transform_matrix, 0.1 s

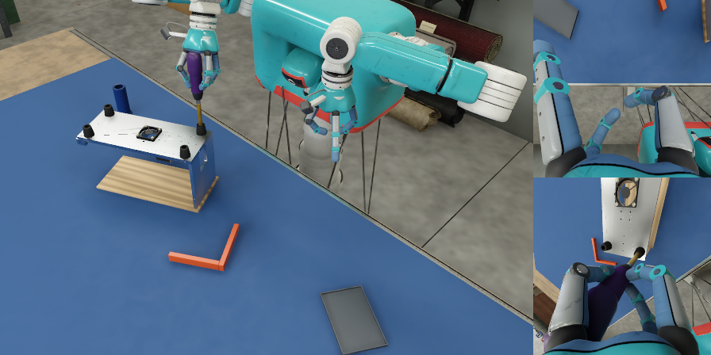R 452 -33 300, 35 19 -92, -92 27 -29, 23, tips 0 -22 120, 16 0 118, 0 14 118, -20 0 120. L 355 291 278, 0 0 -100, 71 -71 0, 13, tips 0 13 112, 96 0 109, 0 -13 111, -96 0 109. Base. Camera 1054 800 910, -53 -53 -66, -71 70 1
right matrix: -0.190 -0.919 0.346 0.452 -0.945 0.266 0.188 -0.033 -0.265 -0.292 -0.919 0.300; gripper: 0.023; thumb: 0.000 -0.022 0.120; index: 0.016 0.000 0.118; middle: 0.000 0.014 0.118; ring: -0.020 0.000 0.120
left matrix: 0.706 0.708 0.003 0.355 0.708 -0.706 -0.001 0.291 0.001 0.003 -1.000 0.278; gripper: 0.013; thumb: 0.000 0.013 0.112; index: 0.096 0.000 0.109; middle: 0.000 -0.013 0.111; ring: -0.096 0.000 0.109
base: 0.000 0.000 0.000

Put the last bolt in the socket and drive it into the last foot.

right matrix: -0.190 -0.919 0.345 0.452 -0.945 0.267 0.188 -0.034 -0.265 -0.290 -0.920 0.300; gripper: 0.008; thumb: 0.000 0.004 0.103; index: -0.006 -0.011 0.104; middle: -0.002 0.003 0.112; ring: 0.009 -0.011 0.100
left matrix: 0.706 0.708 0.003 0.355 0.708 -0.706 -0.001 0.291 0.001 0.003 -1.000 0.279
